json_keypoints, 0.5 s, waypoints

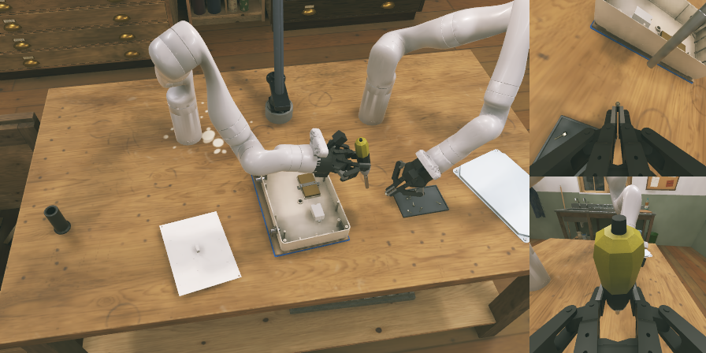R 422 149 209, -7 95 -29, 100 8 2, 33. L 426 281 57, -1 -63 -78, -86 -38 32, 2. Camera 1148 -214 1131, -61 8 -79, 14 99 0
{"right": {"points": [429.8, 34.4, 244.6, 395.4, 146.8, 208.6, 448.4, 150.8, 209.8]}, "left": {"points": [427.5, 356.2, 150.1, 416.8, 276.4, 60.5, 435.8, 284.9, 53.4]}}

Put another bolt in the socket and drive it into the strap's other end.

{"right": {"points": [430.0, 33.9, 243.9, 400.3, 146.7, 208.1, 444.2, 150.0, 209.1]}, "left": {"points": [423.7, 347.0, 131.5, 413.4, 249.8, 61.3, 432.9, 252.4, 57.6]}}
